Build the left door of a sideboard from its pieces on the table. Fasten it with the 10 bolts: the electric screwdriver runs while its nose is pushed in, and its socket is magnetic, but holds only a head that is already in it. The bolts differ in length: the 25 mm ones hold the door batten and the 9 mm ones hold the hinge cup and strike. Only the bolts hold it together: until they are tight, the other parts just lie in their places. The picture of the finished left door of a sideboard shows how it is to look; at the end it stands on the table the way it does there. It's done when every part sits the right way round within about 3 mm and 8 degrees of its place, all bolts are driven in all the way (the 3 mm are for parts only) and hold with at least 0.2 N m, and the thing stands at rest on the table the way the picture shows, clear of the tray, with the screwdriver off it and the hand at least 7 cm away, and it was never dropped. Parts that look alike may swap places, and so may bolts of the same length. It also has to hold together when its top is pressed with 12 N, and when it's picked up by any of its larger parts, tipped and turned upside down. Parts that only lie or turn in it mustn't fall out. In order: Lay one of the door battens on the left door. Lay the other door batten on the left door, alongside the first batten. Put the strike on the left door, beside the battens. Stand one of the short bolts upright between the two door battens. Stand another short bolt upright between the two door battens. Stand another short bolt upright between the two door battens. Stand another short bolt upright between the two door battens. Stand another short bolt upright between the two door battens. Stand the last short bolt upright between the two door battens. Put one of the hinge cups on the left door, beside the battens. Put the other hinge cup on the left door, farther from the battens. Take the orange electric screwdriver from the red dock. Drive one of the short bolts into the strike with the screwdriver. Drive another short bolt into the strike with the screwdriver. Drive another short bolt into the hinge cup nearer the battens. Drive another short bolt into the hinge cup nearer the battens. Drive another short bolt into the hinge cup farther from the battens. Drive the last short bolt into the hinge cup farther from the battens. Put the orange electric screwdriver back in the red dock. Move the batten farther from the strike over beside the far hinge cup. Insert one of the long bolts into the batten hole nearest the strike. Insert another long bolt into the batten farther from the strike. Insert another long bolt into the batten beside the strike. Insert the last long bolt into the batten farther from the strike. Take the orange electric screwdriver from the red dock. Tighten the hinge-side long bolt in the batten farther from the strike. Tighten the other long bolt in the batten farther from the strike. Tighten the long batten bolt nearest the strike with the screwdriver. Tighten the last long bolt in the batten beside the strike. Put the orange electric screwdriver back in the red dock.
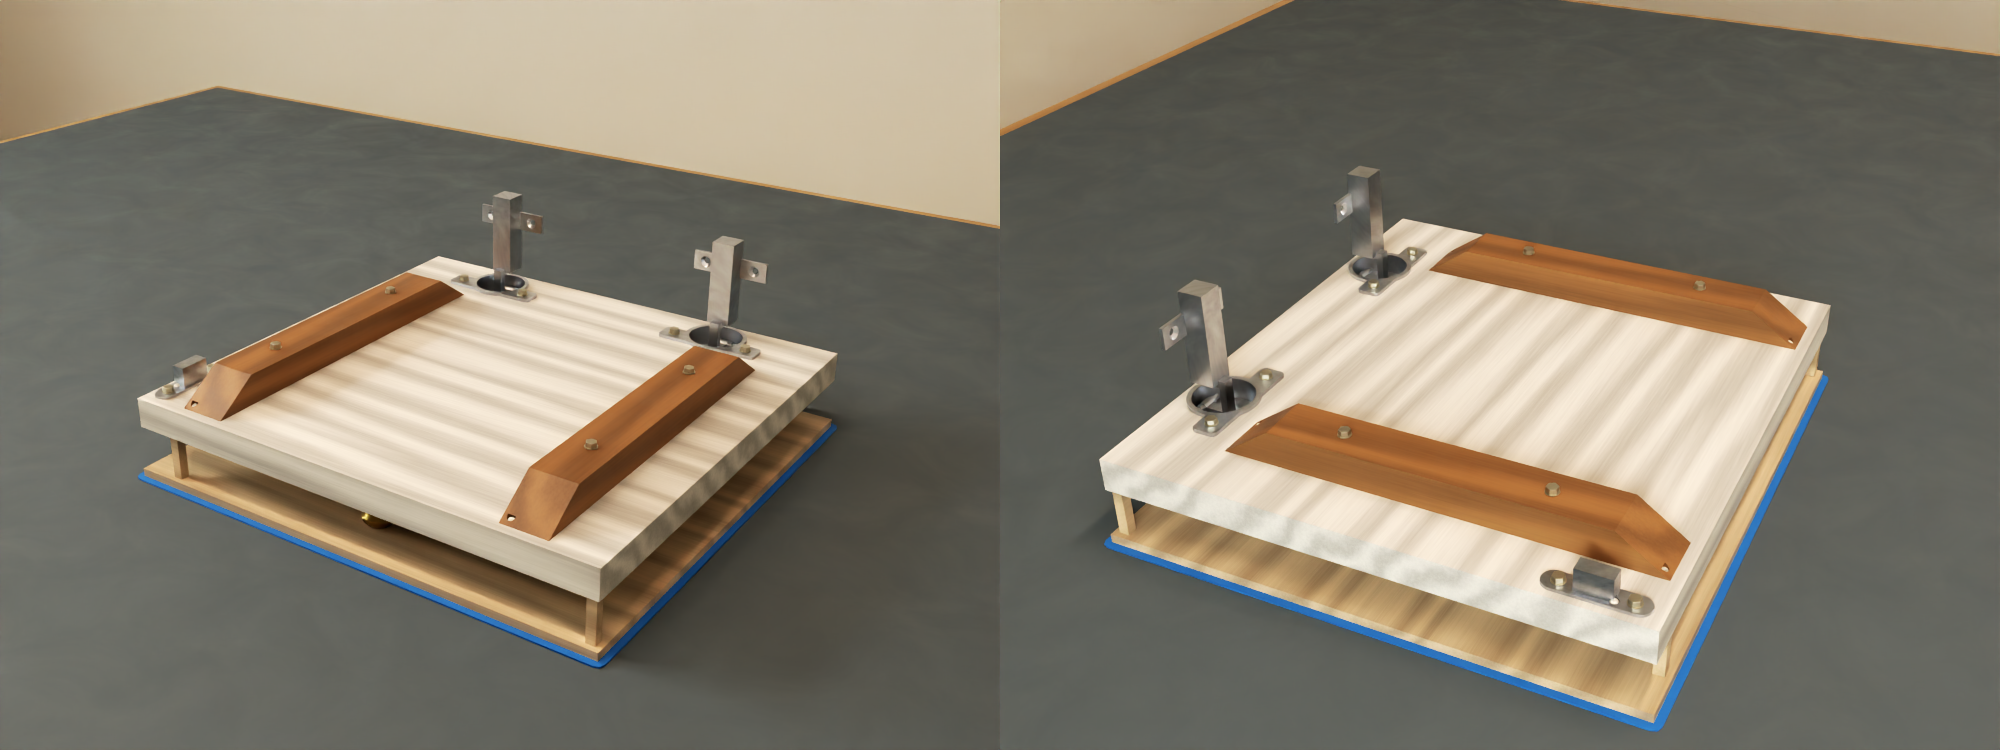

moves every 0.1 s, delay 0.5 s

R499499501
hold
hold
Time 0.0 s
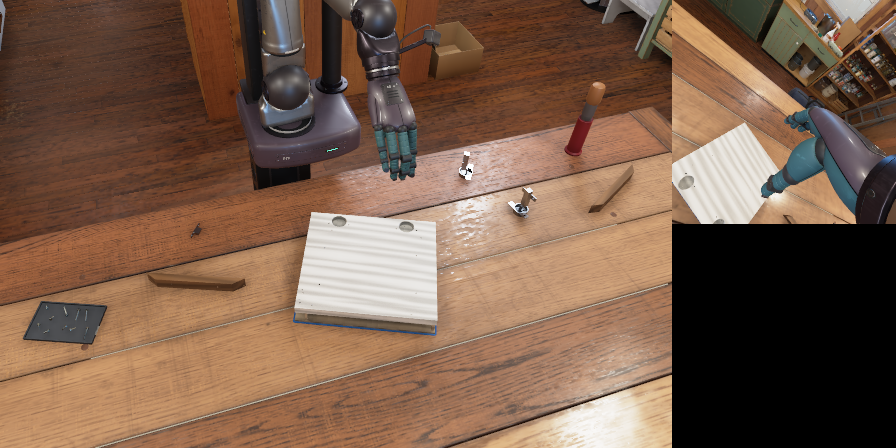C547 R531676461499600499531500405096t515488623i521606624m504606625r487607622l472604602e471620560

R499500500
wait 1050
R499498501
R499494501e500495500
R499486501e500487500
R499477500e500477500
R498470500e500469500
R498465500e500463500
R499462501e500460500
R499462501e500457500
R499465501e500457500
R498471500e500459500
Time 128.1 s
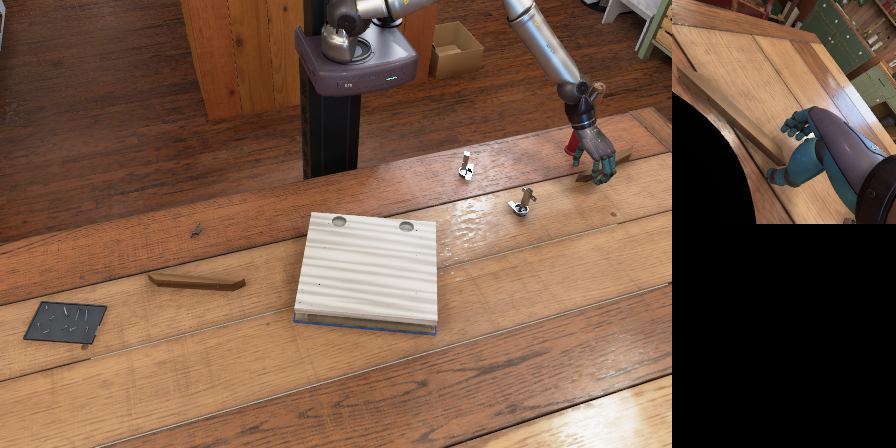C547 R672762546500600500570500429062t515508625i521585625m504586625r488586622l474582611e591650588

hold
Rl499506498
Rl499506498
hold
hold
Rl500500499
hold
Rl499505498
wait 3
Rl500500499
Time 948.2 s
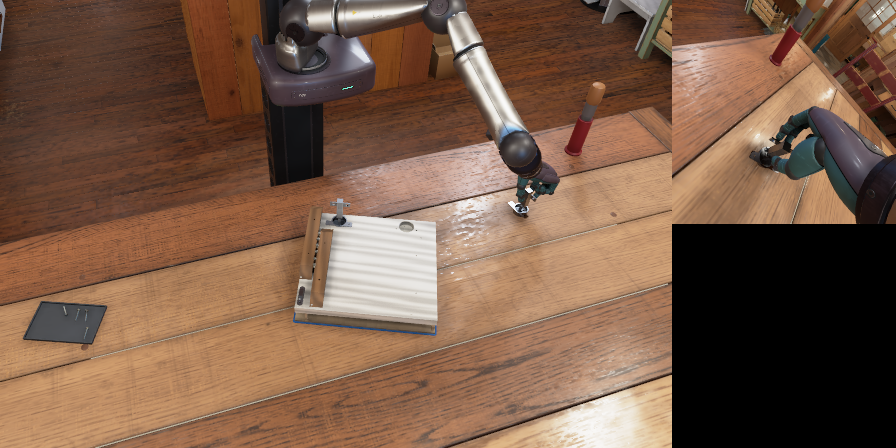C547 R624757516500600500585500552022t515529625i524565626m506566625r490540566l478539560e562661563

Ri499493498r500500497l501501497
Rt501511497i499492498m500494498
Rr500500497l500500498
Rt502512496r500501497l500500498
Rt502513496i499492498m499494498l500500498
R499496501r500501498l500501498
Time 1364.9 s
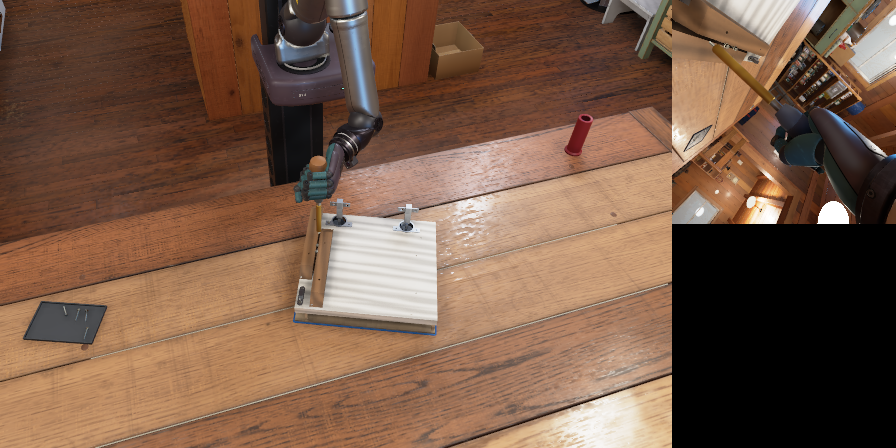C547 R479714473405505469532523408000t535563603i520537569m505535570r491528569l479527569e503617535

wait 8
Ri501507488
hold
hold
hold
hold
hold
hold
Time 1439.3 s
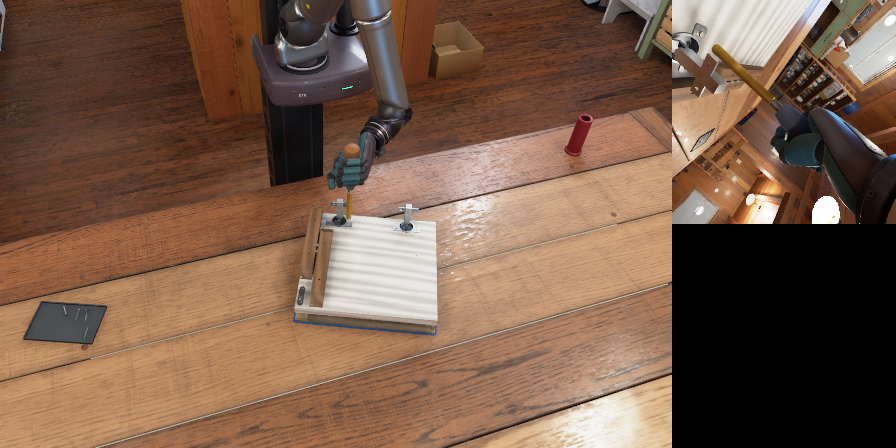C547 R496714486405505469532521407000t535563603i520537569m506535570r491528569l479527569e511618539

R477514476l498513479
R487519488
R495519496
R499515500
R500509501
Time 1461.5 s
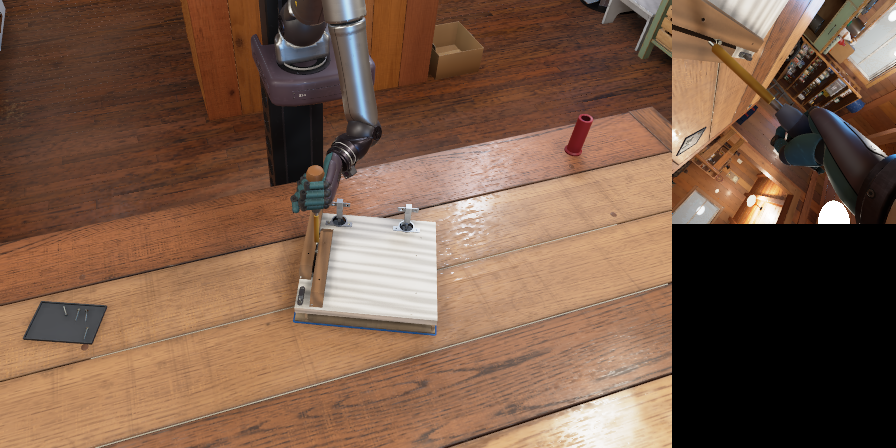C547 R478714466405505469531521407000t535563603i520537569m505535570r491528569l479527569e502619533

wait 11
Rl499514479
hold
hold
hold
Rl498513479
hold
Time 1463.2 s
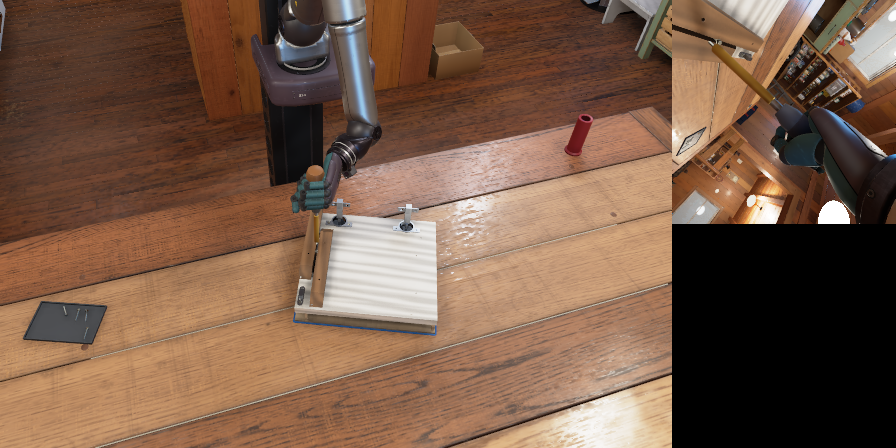C547 R478714466405505469531521407000t535563603i520537569m505535570r491528569l480528569e502619533

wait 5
Rl498513479
hold
hold
hold
Rr498514481
R500497501
R501488501
R506478503
R519472508
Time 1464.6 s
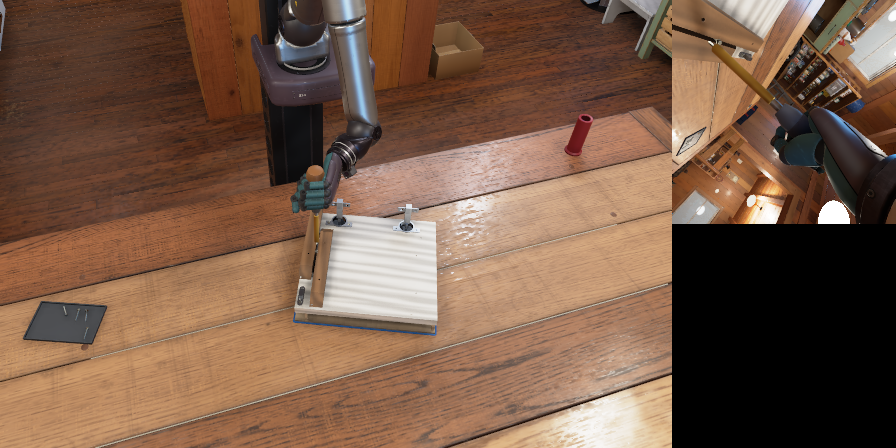C547 R478714466405505469531521407000t535563603i520537569m505535570r491528569l479527569e502619533

R534473514
R547481519
R554490522e517499509
R557497523
R558502523
R559505522
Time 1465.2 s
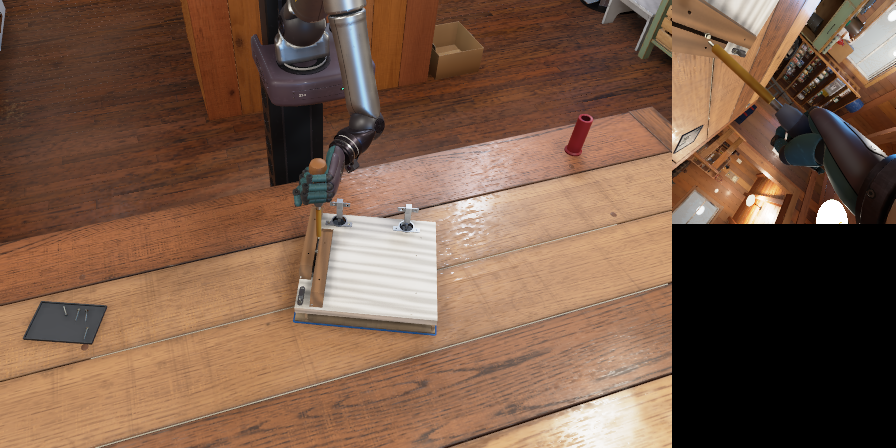C547 R482707468405505469531520407000t535563603i520537569m505535570r491528569l479527569e502614539

R557509521
R550516519
R540522516
R525526510i500507488
R513525505
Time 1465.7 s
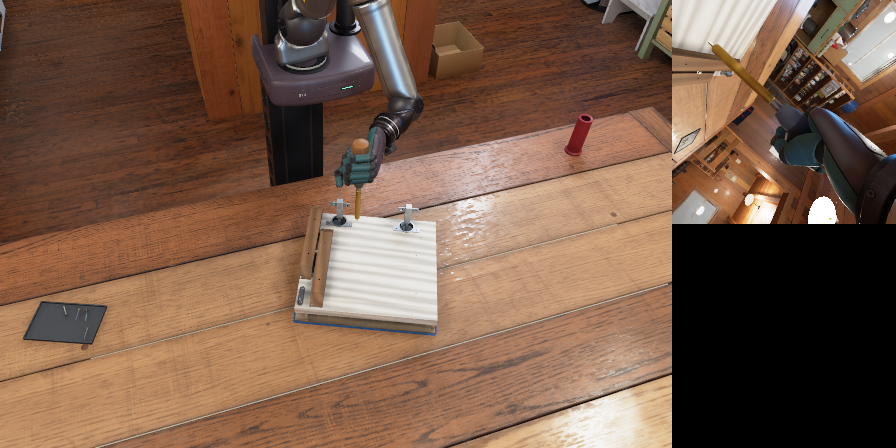C547 R506704477405505469531520407000t535563603i520537569m505535570r491528569l479527569e512616542

R503521502499499499500
R500516501
R498509501
hold
Ri501507488
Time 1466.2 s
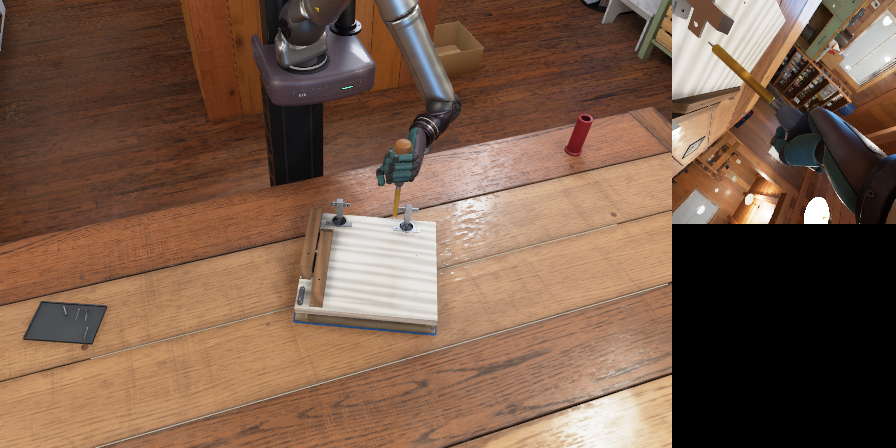C547 R524713484405505469531520407000t535563603i520537569m505535570r491528569l479527569e524625538

hold
hold
hold
hold
hold
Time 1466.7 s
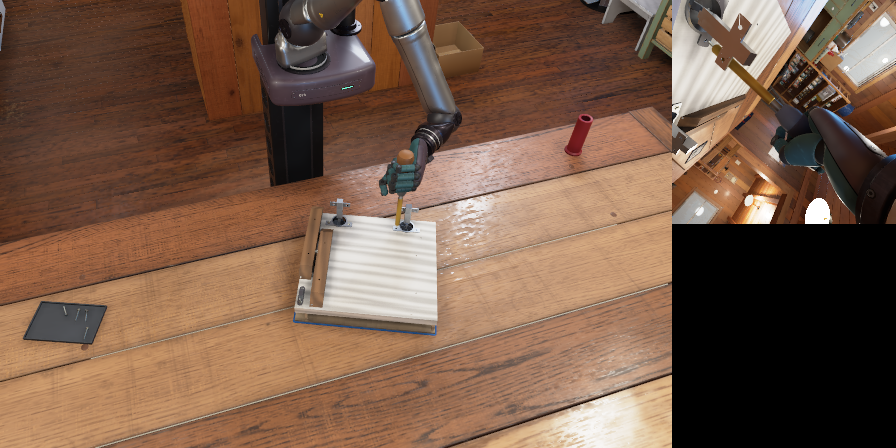C547 R525718484405505468532519407000t535563603i520537569m505535570r491528569l479527569e526629537

hold
hold
hold
hold
hold
hold
hold
hold
Rr499514481
hold
hold
hold
hold
hold
Rr498514481
hold
hold
Ri501507487
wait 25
R499500500i501507488
R498501500
hold
R498500501
R499500501
R499500501
R499500501
R498500501
R498500501
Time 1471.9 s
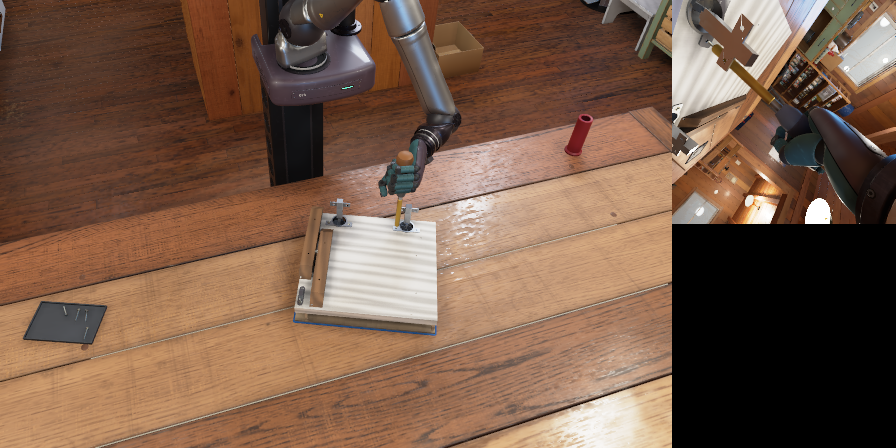C547 R524719484405505468532519407000t535563603i520537569m505535570r491528569l479527569e526629537

hold
R499500500
hold
hold
hold
hold
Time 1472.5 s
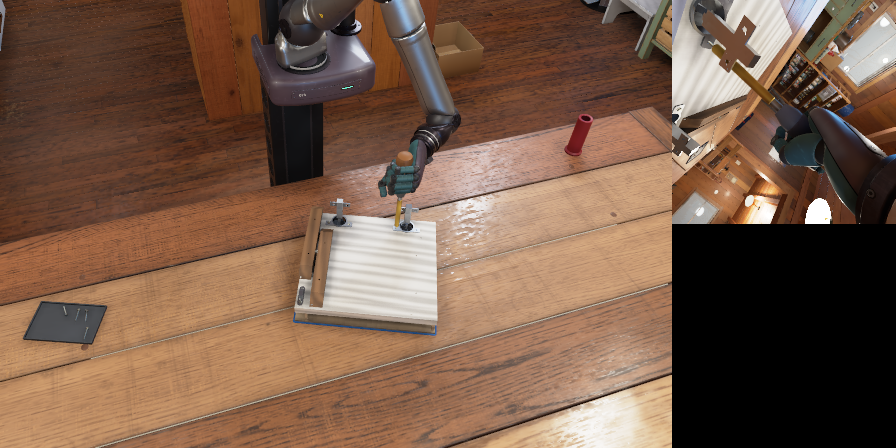C547 R524719484405505468532519407000t535563603i520537569m505535570r491528569l479527569e526629536

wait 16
Rl499514480
hold
hold
Rl498513479
hold
hold
hold
hold
Ri501507487
hold
Rl498513479
hold
hold
hold
hold
hold
Rm498508486
hold
hold
hold
hold
hold
hold
hold
Ri500507487
hold
hold
Rm499508486
hold
hold
hold
hold
hold
Ri501507487
hold
R498499501
R498500501l498513478
R498500501500500500500
hold
R499502501
R498503501500500501500
R498504501
R498503501
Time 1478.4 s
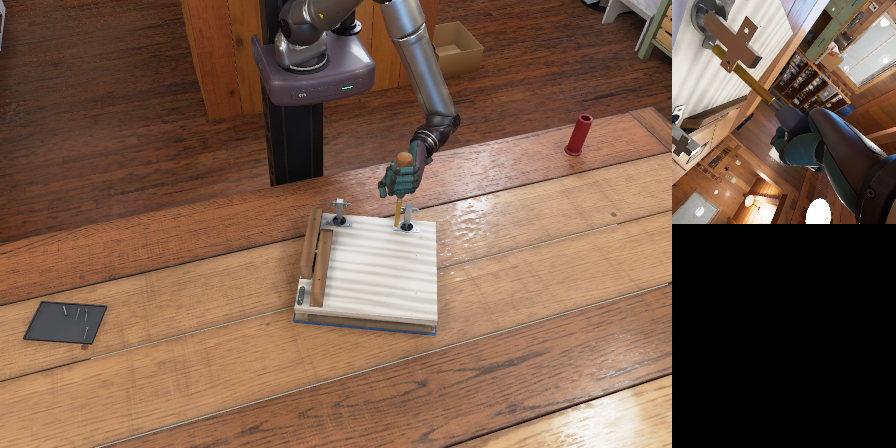C547 R524720484405505468532519407000t535563603i520537569m505535570r491528569l479527569e526630536

hold
R498502500
hold
hold
Ri501507488
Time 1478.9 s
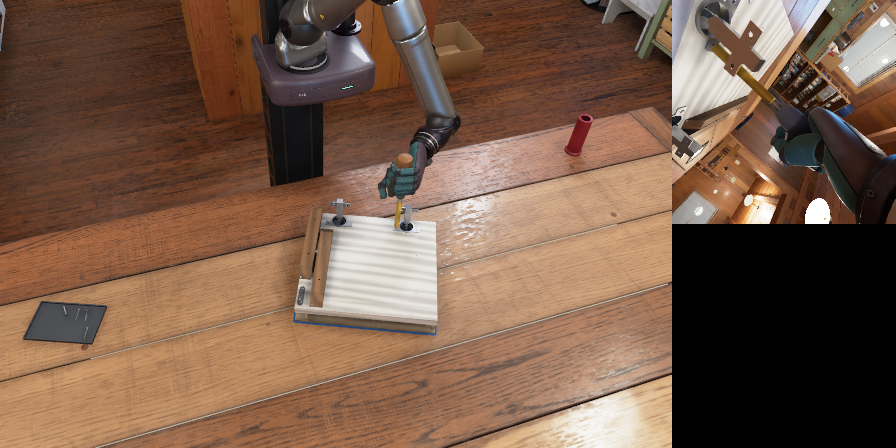C547 R524721484405505468532519407000t535563603i520537569m505535570r491528569l479527569e527630536

hold
hold
R498502501
hold
hold
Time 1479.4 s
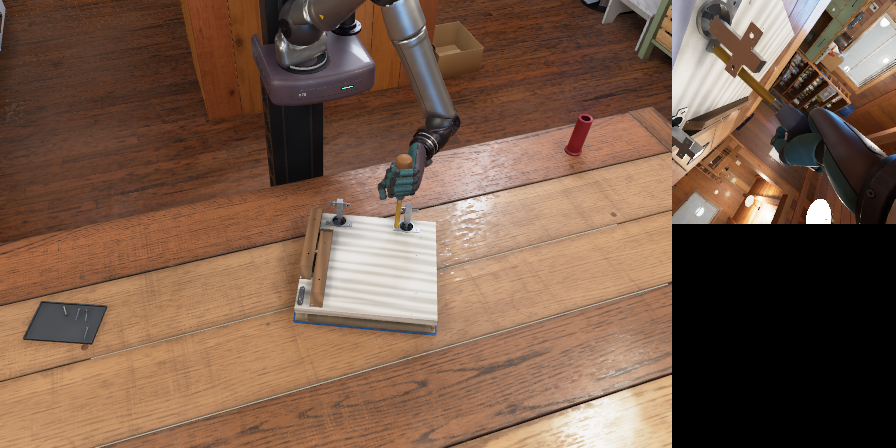C547 R524721484405505468532520407000t535563603i520537569m505535570r491528569l479527569e527631536

R498502501
hold
hold
hold
R499502501
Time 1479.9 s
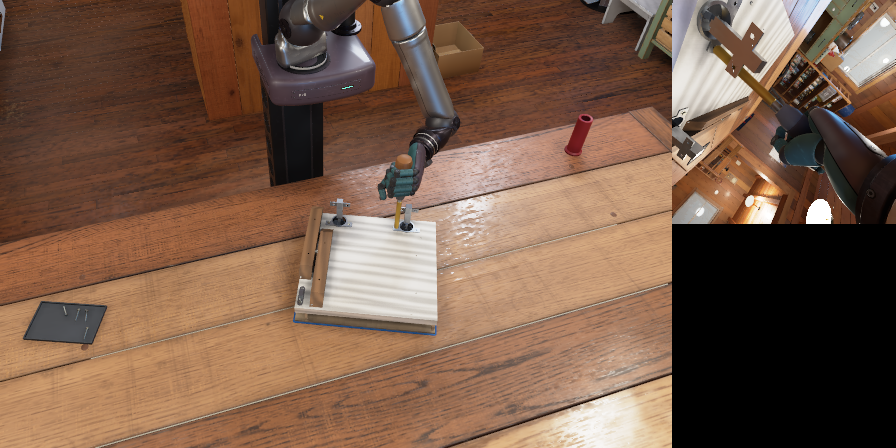C547 R524721484405505468532520407000t535563603i520537569m505535570r491528569l479527569e527631536

hold
hold
R498502501
hold
R498503501
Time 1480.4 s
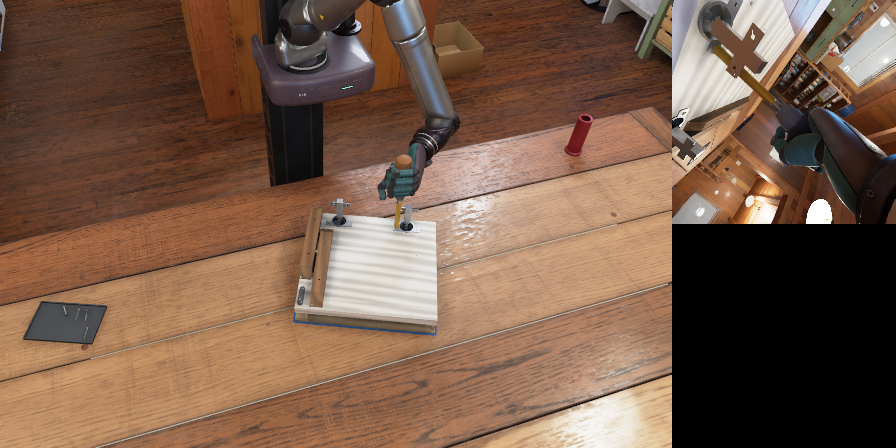C547 R524722484405505468532519407000t535563603i520537569m505535570r491528569l479527569e527631535

hold
hold
hold
R499502500
hold
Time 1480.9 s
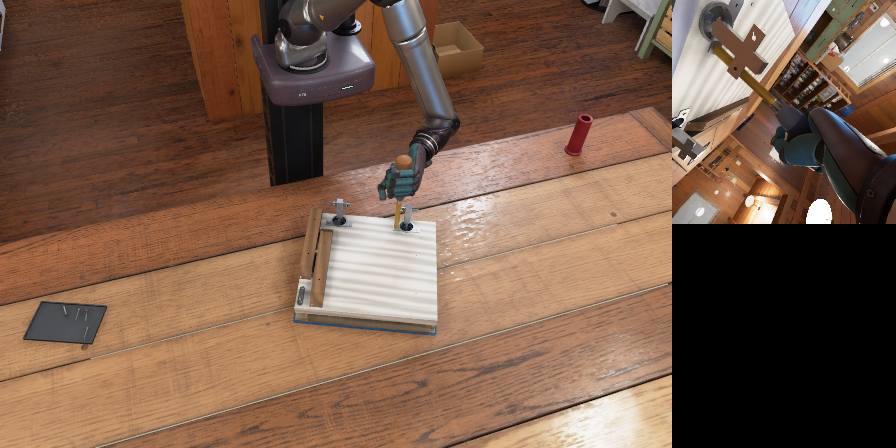C547 R524722484405505468532519407000t535563603i520537569m505535570r491528569l479527569e527631535

R499502501
hold
R499502501
Rl499514479
R498502500
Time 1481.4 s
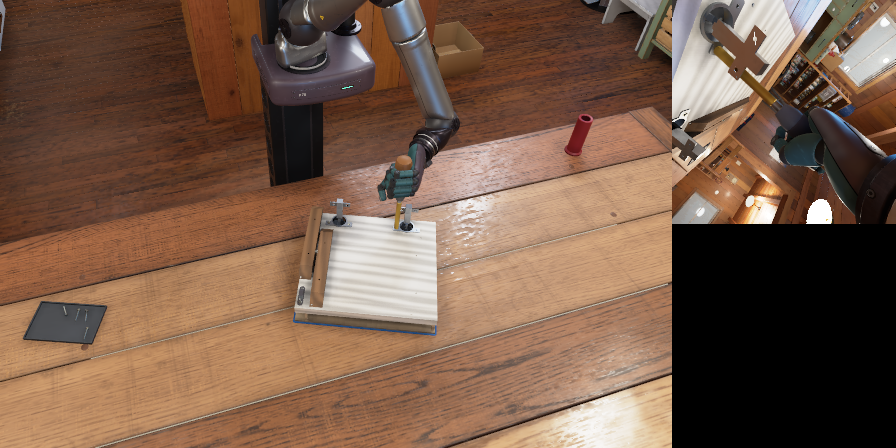C547 R524722484405505468532520407000t535563603i520537569m505535570r491528569l479527569e527631535

hold
Rr498514481
Rl498513478
hold
hold
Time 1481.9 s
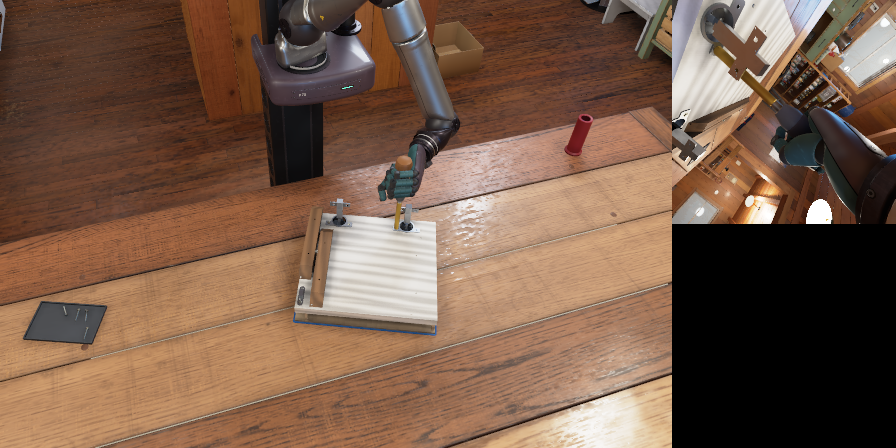C547 R524722484405505468532520407000t535563603i520537569m505535570r491528570l479528569e527631535

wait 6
Rr499514481
hold
R499500501
R499498501500500501500
hold
R499498500500500500500
R499497501i501507487
R499496501
R499493501
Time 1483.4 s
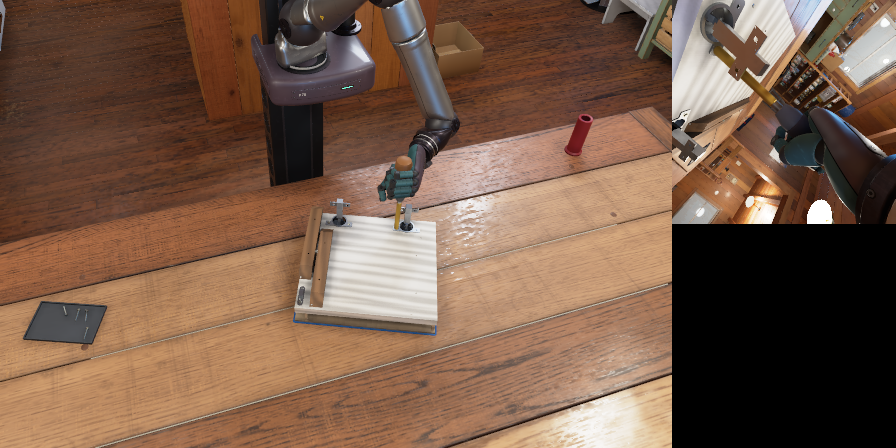C547 R524722484405505468532520407000t535563603i520537569m505535570r491528569l479527569e527631535

R498491501
R497488501r498514481
R498490501
R499492500
hold
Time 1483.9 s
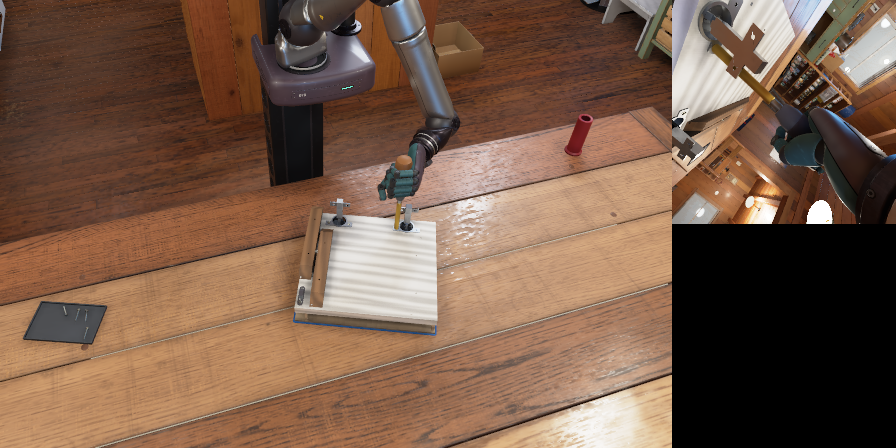C547 R524721484405505468532520407000t535563603i520537569m506535570r492528569l479527569e527631536

R499498501
hold
hold
hold
hold
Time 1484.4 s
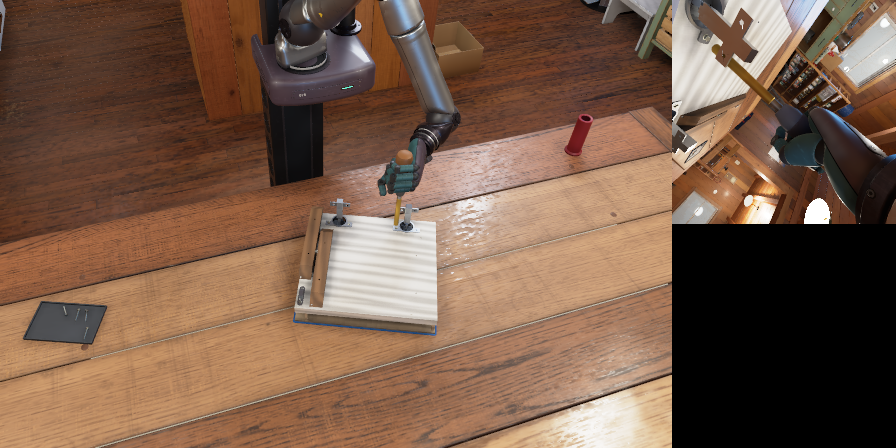C547 R524717484405505468532520407000t535563603i520537569m506535570r491528569l479527569e525628537

Rl497513479
hold
hold
hold
Rl498513479
hold
hold
Rl498513478
hold
hold
hold
hold
Rl499513478
hold
hold
hold
hold
Rl498513478
hold
hold
hold
Rm498508486
Rl498513479
hold
hold
hold
hold
hold
hold
hold
hold
hold
hold
hold
hold
hold
hold
hold
Rm499508486
hold
hold
hold
hold
hold
Ri500507487
hold
hold
hold
hold
Ri501507487
hold
Rl499514479
hold
hold
hold
hold
hold
Rl498513479
hold
hold
hold
Rl498513479
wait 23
Ri501507487
hold
hold
hold
hold
hold
hold
Rm498508486
hold
hold
hold
hold
hold
hold
hold
hold
Rr498514480
hold
hold
hold
hold
Rm499508486
hold
hold
Rr498514481
hold
hold
hold
hold
hold
hold
hold
hold
hold
hold
hold
hold
Rr499514481
hold
hold
hold
hold
hold
Rr498514481
hold
hold
hold
hold
hold
hold
hold
Rl499514479
hold
hold
hold
hold
Rl498513479
hold
hold
hold
Rl498513479
hold
hold
hold
hold
hold
hold
hold
hold
hold
hold
hold
R498490500
R495480499
R483471495
R468469489
R454474484500501499500
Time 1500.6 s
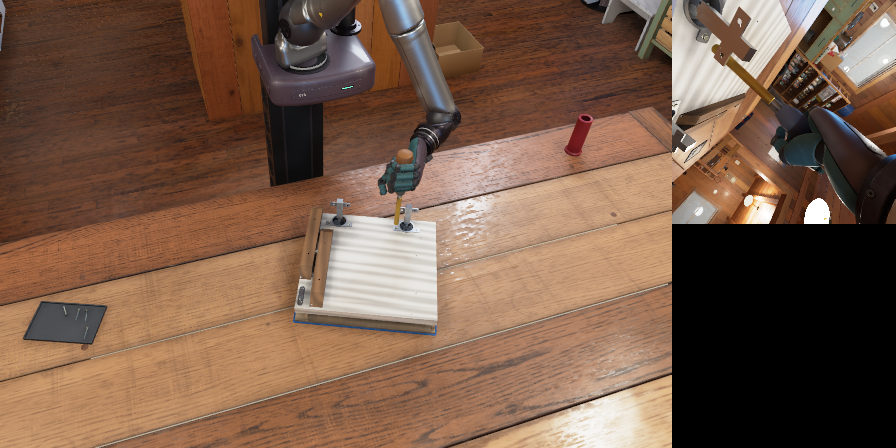C547 R524717484405505468532520407000t535563603i520537569m506535570r491528569l479527569e525628537

R446481481e465480503
R442488480
R440492479501500499500
R439494479
R439496479
